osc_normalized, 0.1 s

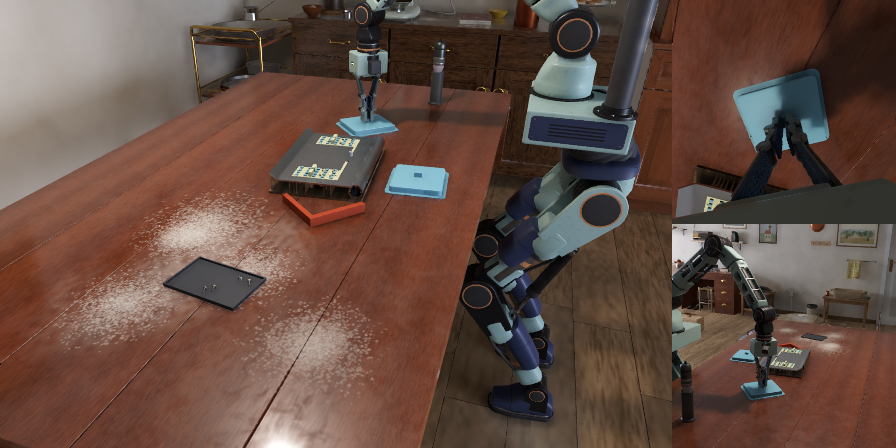R 543 -85 39, 0 0 -100, -74 -67 0, 7. Base. Camera 100 1425 554, 29 -82 -49, -94 -34 0

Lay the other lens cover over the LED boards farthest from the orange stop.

[-0.001, 0.003, 0.029, 0.000, 0.000, 0.000, 1.00, 0.000, 0.000, 0.000]
